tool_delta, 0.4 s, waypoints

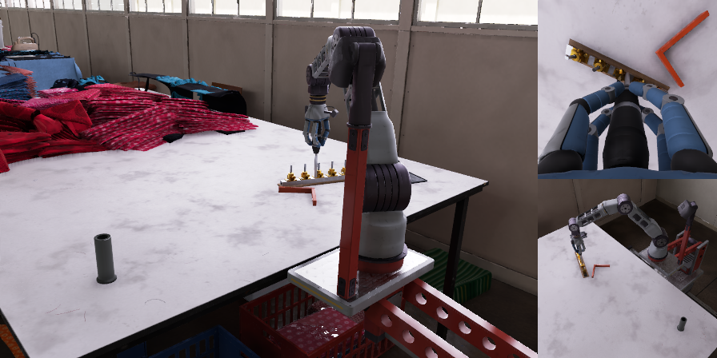R 186 470 1784, 2 100 1, -67 2 -74, 5, tips 19 -11 146, 18 10 145, -18 10 145, -18 -12 146. Base. Camera 635, 1 33 94, 100 -2 0

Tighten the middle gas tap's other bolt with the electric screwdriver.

R500500494500500500495t497516492i508478488m508477488r508524487 B500500500
